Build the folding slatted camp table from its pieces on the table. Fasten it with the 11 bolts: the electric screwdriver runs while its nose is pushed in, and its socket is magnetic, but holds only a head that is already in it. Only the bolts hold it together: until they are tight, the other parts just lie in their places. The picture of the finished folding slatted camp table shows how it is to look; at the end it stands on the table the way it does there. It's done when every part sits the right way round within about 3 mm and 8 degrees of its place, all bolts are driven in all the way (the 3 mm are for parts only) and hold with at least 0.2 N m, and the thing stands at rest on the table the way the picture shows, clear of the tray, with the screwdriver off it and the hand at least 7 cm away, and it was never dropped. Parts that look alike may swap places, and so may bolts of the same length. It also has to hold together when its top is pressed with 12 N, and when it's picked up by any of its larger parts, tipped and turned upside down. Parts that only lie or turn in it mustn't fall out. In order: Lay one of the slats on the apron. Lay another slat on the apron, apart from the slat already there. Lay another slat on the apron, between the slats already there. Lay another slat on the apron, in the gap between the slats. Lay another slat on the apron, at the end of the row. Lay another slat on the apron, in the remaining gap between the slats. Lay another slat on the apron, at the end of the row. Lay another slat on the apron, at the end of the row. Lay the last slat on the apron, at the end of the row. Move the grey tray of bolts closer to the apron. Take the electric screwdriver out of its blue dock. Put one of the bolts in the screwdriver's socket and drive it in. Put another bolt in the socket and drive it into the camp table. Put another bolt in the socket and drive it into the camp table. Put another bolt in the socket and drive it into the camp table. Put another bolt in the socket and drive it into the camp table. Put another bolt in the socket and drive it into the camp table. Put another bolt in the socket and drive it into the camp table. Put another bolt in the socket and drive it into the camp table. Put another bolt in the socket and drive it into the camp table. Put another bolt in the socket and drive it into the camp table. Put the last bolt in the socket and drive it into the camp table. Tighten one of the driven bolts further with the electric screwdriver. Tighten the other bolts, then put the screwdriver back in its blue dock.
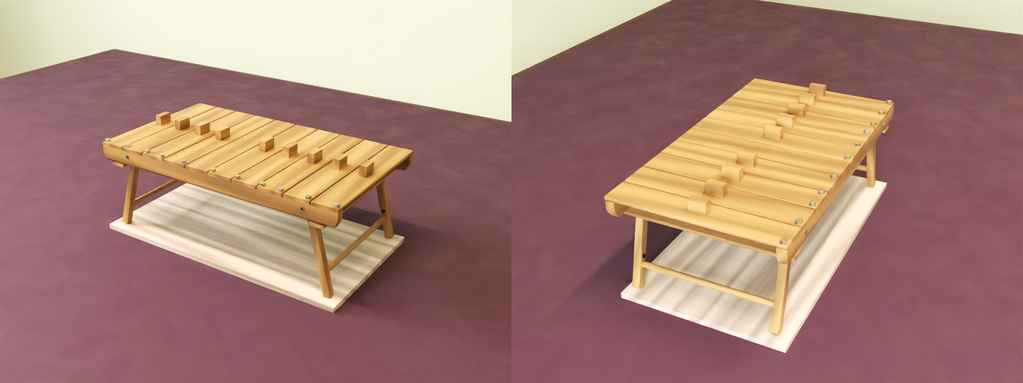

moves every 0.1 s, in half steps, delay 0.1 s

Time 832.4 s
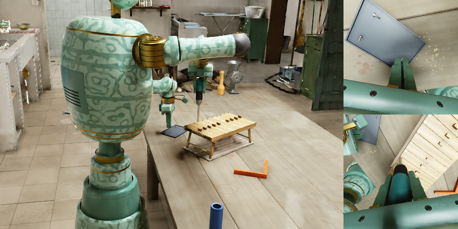C520 R537621667500600501600500496031e565554601 L503675695505600500481501402002e429628709

L531438433497494465500
L532442426496492460500
R500508500 L532446420494492459500
L535452412493494457500
L540458408493494454500e490518457
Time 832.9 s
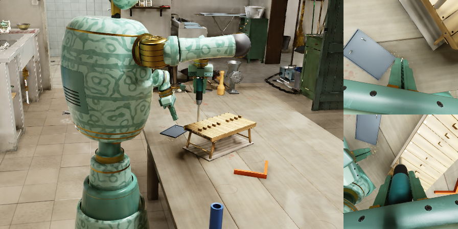C520 R537621666500600502600500496031e566554600 L512659677537593499488503401002e427631703

L544466409493494454500
L544474415492494456500
L542490428493494463500
L536506447494496473500
L527516464496498481500
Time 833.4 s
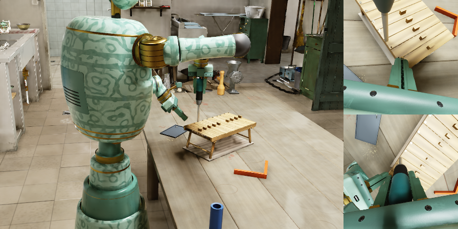C520 R537621666500600502600500497031e566554600 L524651655570572497495501400002e427634694

L516520479499500490500
L507520490
L501514499
L499510501
hold
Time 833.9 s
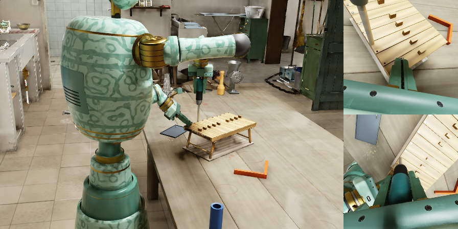C520 R537621666500600502600500496031e565554600 L528655650576565497496500400002e427634692

hold
R500508500
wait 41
R500506497
R500502497
R499496499
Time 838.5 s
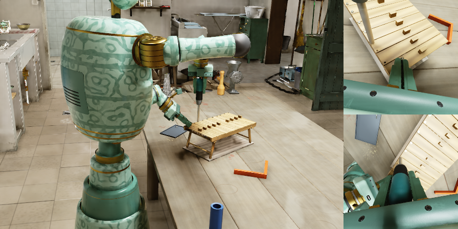C520 R537621666500600502600500496031e565554600 L528655650576565497496500400002e427634692

R499490501
R499482501
R499472501
R499470501 L501500501500500500500
R500478500 L500496503
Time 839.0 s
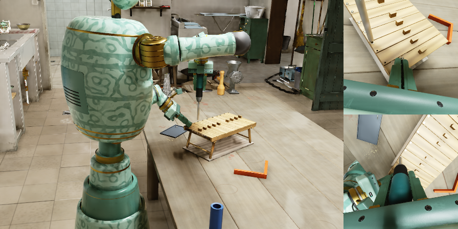C520 R537617667500600501600500496031e565552600 L528655650576565497496500400002e427634692

R500486500 L501488516499502499500
R500494500 L502480531497508497500
L503484552495520494500
L502492569490534490500e482458618
R499498501 L500500579486546485500
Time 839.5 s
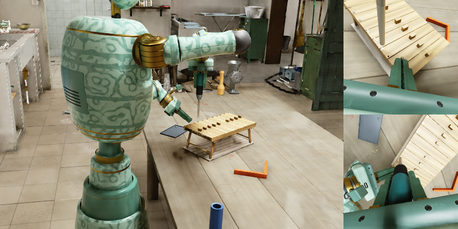C520 R537615667500600501600500496031e565551600 L529652658577562487485498401002e426632702

R497496503500502500500 L497504579484554480500e485406648
R494492505500504500500 L498502571484548480500
R491492511500508500500 L501500554485536481500
R491492514500510500500 L503502538488528484500
R491492514500510500500 L502506540492522486500
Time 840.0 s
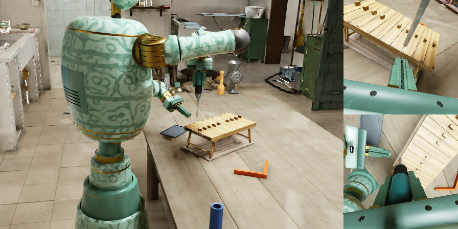C520 R536614669500600501600500492031e565550602 L528653674573545449447492416002e426608735

R492492515500510500500 L501506545493522487500
R491492517500512500500 L500506541493526487500e568428497
R482494533501522499500 L500510544491532481500
R474494554501536499500 L496522548487538477500e532532464
R471498568500542500500 L494526547485538478500
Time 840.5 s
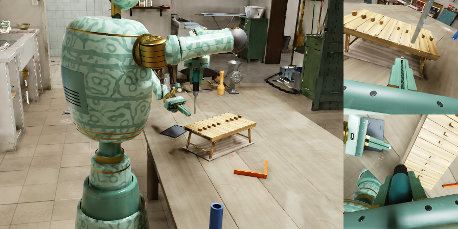C520 R532613675500600501597500477031e563551608 L529655686564529429427496432002e445585740

R468506574501546501500 L490528534488528484500e516570452
R470512564503540500500 L495520515493516490500
R479512545501528499500 L497510506496506496500
R486508524501516499500
R494504508
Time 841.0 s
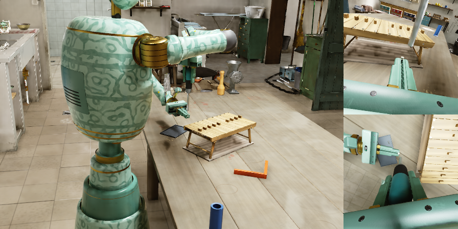C520 R526615691501600501584500445031e557554625 L527660693552517416415500447002e450597730

hold
R499498499500500500500
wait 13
R500498500
R501502501
R503506503
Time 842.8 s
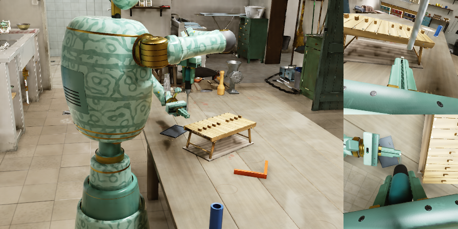C520 R525616692501600502583500444031e556555626 L527660692553517417415500447002e450597730

R504510504
R504512504
R501512504
R499510501
R500506500
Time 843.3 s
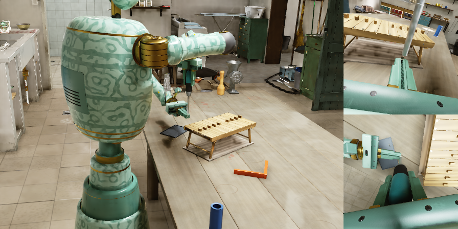C520 R526619693501600501583500444031e556557627 L527660692553517417415500447002e450597730

R500504500500496500500
R501502501499482501500
R501502501500464500500
R499502501500440500500
R497502500500424500500
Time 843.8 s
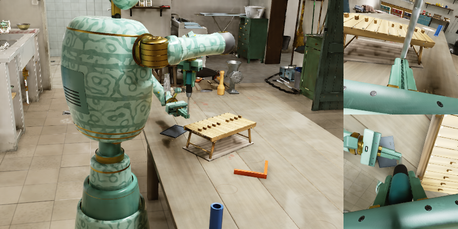C520 R526620693500600501595500468031e555556627 L527661692553518417415500447002e450598730

R494502500500416500500 L500496497500500500497
R494502497501418501500
R497500494501418501500 L500496500
R502502493500416503500 L500496500499500499505
R503502494499416501500
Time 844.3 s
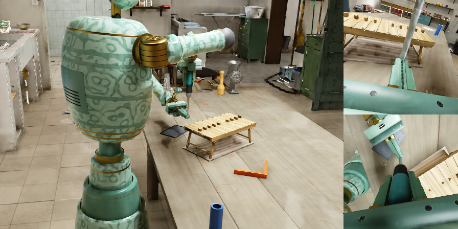C520 R526621693500600502593499537031e555553627 L527661692552518417415500447001e450597730

R501502499497432500500
R499502501497476500500
R499502501497522500500
R497502500500558500500e501520501
R496502498500578500500
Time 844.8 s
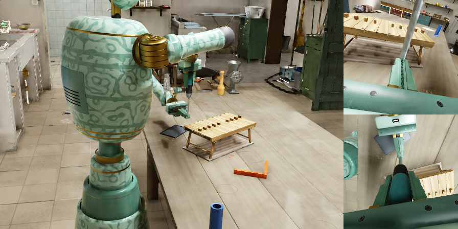C520 R526621693499600501582500558031e555551627 L527661692552518417415500447002e450598730

R496502496500586500500
R497502497499586501500
R499502499500586503500 L500496500500500500505
R499502499499582501500
R497502497499568501500
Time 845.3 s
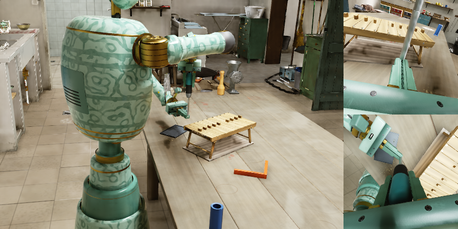C520 R526621693501600502597500478031e555557627 L527661692552518417415500447002e450597729

R497502497499542501500 L500496500499498499500
R499500499499498501500
R499500499499470501500
R497500497499476501500
R497502497
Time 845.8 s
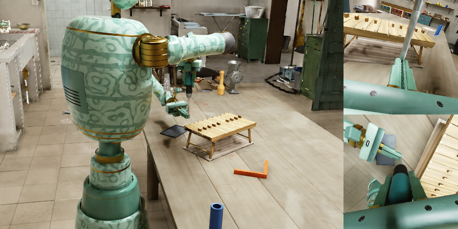C520 R526621693501600502597500474031e555557627 L527661692553518417416500446002e450597730

hold
R499502499499500501500
hold
hold
R497500497
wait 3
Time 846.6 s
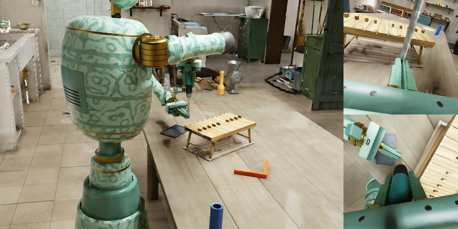C520 R526621693501600502597500476031e555556627 L527661692553518417416500446002e450597730

R500498497
L499498499500500500514
L499498499500500500513
R500498500
hold
R500494500
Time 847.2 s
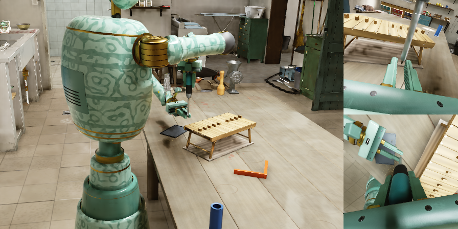C520 R526621693500600501597500476031e555557627 L527660692553518417416500446015e450597730

R500488500
R500482500
R500476500
R499476499
R499484499
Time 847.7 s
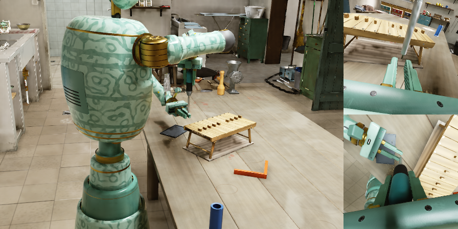C520 R526618693500600501597500476031e555555627 L527660692553518417416500446015e450597730

hold
hold
hold
hold
hold
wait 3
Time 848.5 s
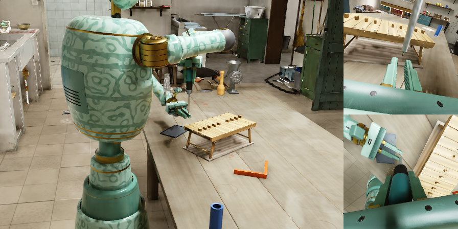C520 R526617693500600501597500476031e555554627 L527660692553518417416500446015e450597730

hold
hold
hold
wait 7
R502492493500498500500 L497498503501500501500
R502486484 L494496508503500503505e488496514
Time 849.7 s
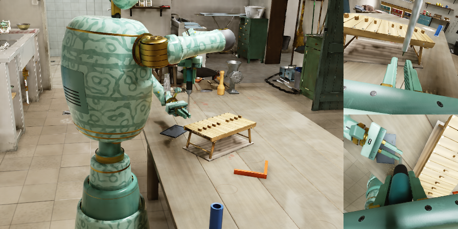C520 R526617693500600501597500476031e555554627 L527660692553518417416500446015e450597730

R504480463500494500500 L490498515511498512500
R506476439500488500500 L487504521523496525500e479456542
R514474418500484500500 L486508526537496539500e484432545
R520478407500484500500 L486514532549492550503e502412537
R518490411499484501500 L485518536558488556500e528396518
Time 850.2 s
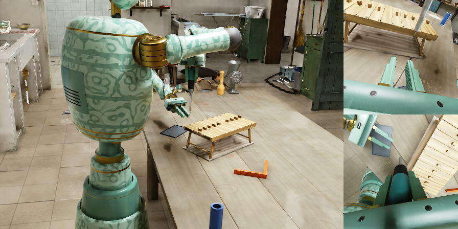C520 R529612681500600502599500484031e561550616 L524662697549540423417493444020e446588738

R512498423499484501500 L483520540560484559504e557386488
R509504442499488501500 L483520540558482553500e578392460
R505504465500494500500 L482516536552484544500e571418450
R502504479500496500500 L482516533550486541500e555450451
R499500490 L482514533550484538500e547474453
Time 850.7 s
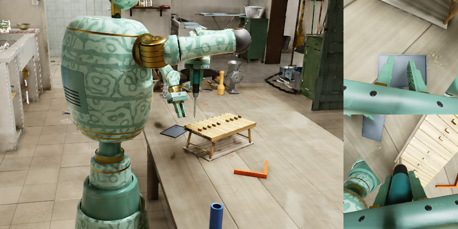C520 R533612663499600502600501495031e565550599 L520667707525589461432488428027e459563734

R499498496 L483514535551482537503e544490451
L486510529543486528500e535498459
L492506521529492517500
L494504511514496509500
L497500503506498503500
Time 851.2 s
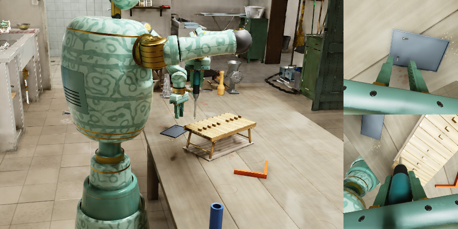C520 R533612662499600502600501496031e566550597 L516670715501600499443499418030e468559724

L499500499
hold
hold
hold
hold
hold
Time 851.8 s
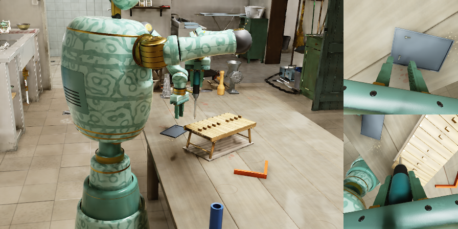C520 R533612662499600502600501496031e566550597 L516670715499600501444501417030e469559723

hold
hold
hold
hold
hold
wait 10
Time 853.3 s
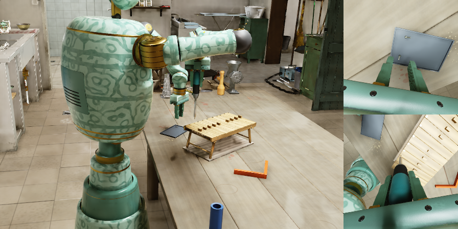C520 R533612662499600502600501496031e566550597 L516670715499600501444501417030e469559723

hold
hold
hold
hold
hold
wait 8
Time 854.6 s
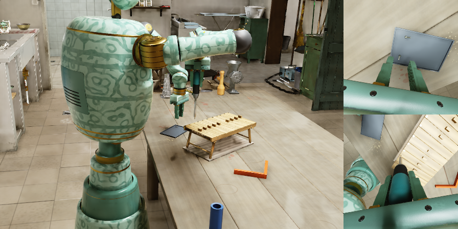C520 R533612662499600502600501496031e566550597 L516670715499600501444501417030e469559723

hold
hold
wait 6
L499498499500500500495
R499500499 L496504501500502500500e494508508
R500504500 L489512505500506500495
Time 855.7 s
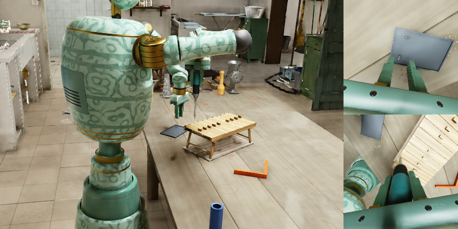C520 R533612662499600502600501496031e566550597 L516670715499600501444501417025e469559723

R500508500 L483526508499510501500e487528515
R500510500499500499500 L483538511500512500495e482542516
R500512500 L484542512500510500500
R500512500 L488540508500506500495e485544511
R500510500 L493530504
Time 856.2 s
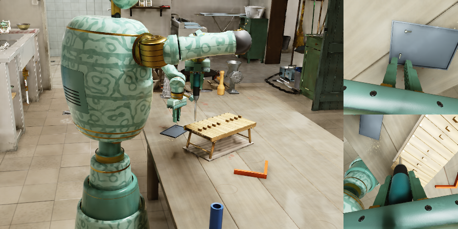C520 R533615662500600501600500496031e565551598 L512678718499600501437500422015e466567727

R499506499 L496518501e488524508
L500506503
hold
R500498500
L499498499500500500503
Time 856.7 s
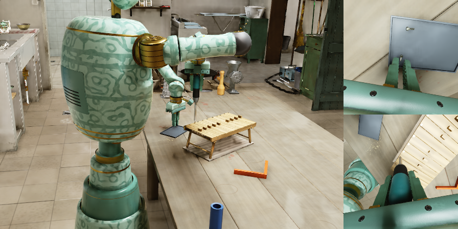C520 R533617662500600501600500496031e566552598 L511683718499600501437500423010e464573728

L499498499500500500503
L499498499500500500496
hold
L500500500
hold
